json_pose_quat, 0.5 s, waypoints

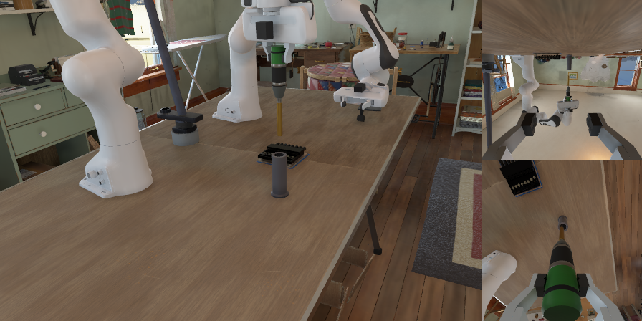R 491 -227 1117, 1 3 -100, 94 -35 0, 35. L 525 360 851, -15 -96 -22, 99 -15 0, 60. Camera 875 -1063 1251, -47 79 -39, 87 49 -6
{"right": {"position": [0.491, -0.227, 1.117], "rotation": [0.009, -0.821, -0.571, -0.011], "gripper": 0.035}, "left": {"position": [0.525, 0.360, 0.851], "rotation": [0.404, 0.593, 0.510, -0.475], "gripper": 0.060}}

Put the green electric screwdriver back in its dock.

{"right": {"position": [0.494, -0.238, 1.015], "rotation": [0.007, -0.821, -0.570, -0.009], "gripper": 0.025}}
